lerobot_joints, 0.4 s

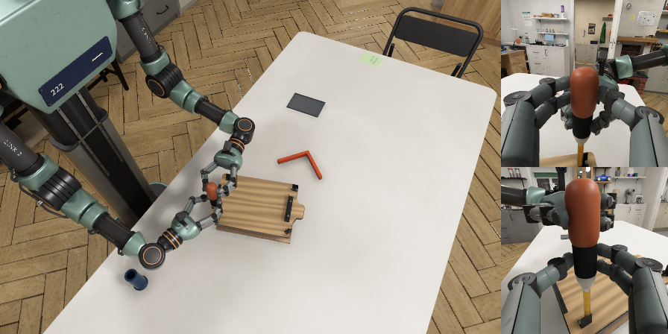R joints 10 1 59 93 -79 -22, 489 -17 200, 20 98 -4, 98 -20 3, 22, tips 0 -19 145, 12 20 146, -12 20 146. L joints 9 -1 69 91 -81 -13, 489 -4 251, 14 -99 0, -99 -14 0, 28, tips 0 22 145, 12 -23 146, -12 -23 146. Torso joints 870. Base. Camera 866 -347 1088, -32 46 -83, 86 50 -5
{"right_j1.pos": 10.2, "right_j2.pos": 1.0, "right_j3.pos": 59.4, "right_j4.pos": 92.7, "right_j5.pos": -78.9, "right_j6.pos": -21.9, "right_grip.pos": 18, "right_thumb_x.pos": 0.0, "right_thumb_y.pos": -19.3, "right_thumb_z.pos": 145.1, "right_index_x.pos": 11.5, "right_index_y.pos": 20.3, "right_index_z.pos": 145.8, "right_middle_x.pos": -11.5, "right_middle_y.pos": 20.1, "right_middle_z.pos": 145.8, "left_j1.pos": 9.3, "left_j2.pos": -1.3, "left_j3.pos": 68.6, "left_j4.pos": 90.9, "left_j5.pos": -81.4, "left_j6.pos": -12.6, "left_grip.pos": 22, "left_thumb_x.pos": 0.0, "left_thumb_y.pos": 22.0, "left_thumb_z.pos": 145.0, "left_index_x.pos": 11.5, "left_index_y.pos": -22.7, "left_index_z.pos": 145.9, "left_middle_x.pos": -11.5, "left_middle_y.pos": -22.6, "left_middle_z.pos": 146.2, "t1.pos": 869.6, "forward.pos": 0.0, "left.pos": 0.0, "turn_left.pos": 0.0}

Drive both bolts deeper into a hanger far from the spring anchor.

{"right_j1.pos": 9.3, "right_j2.pos": 1.1, "right_j3.pos": 61.9, "right_j4.pos": 92.4, "right_j5.pos": -78.8, "right_j6.pos": -20.3, "right_grip.pos": 6, "right_thumb_x.pos": 0.0, "right_thumb_y.pos": 12.9, "right_thumb_z.pos": 128.8, "right_index_x.pos": 11.5, "right_index_y.pos": -5.5, "right_index_z.pos": 134.0, "right_middle_x.pos": -11.5, "right_middle_y.pos": -5.6, "right_middle_z.pos": 134.1, "left_j1.pos": 8.8, "left_j2.pos": -1.2, "left_j3.pos": 70.2, "left_j4.pos": 90.5, "left_j5.pos": -81.3, "left_j6.pos": -11.2, "left_grip.pos": 10, "left_thumb_x.pos": 0.0, "left_thumb_y.pos": -10.1, "left_thumb_z.pos": 129.0, "left_index_x.pos": 11.5, "left_index_y.pos": 3.2, "left_index_z.pos": 135.2, "left_middle_x.pos": -11.5, "left_middle_y.pos": 5.3, "left_middle_z.pos": 133.4, "t1.pos": 869.4, "forward.pos": -0.1, "left.pos": -0.2, "turn_left.pos": 0.0}
